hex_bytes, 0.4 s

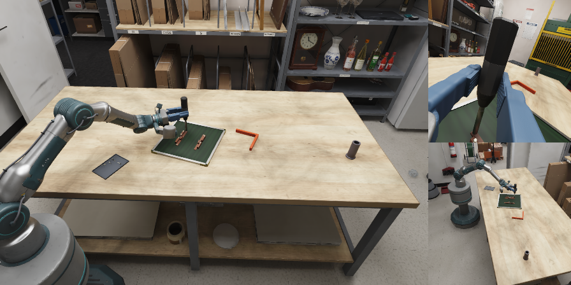R -140 781 1196, 93 -3 38, 38 0 -93, 32. Base. Camera 926, 1 63 77, 100 -1 0

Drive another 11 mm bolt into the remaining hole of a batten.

7BF8027F8800800800FE2800800800
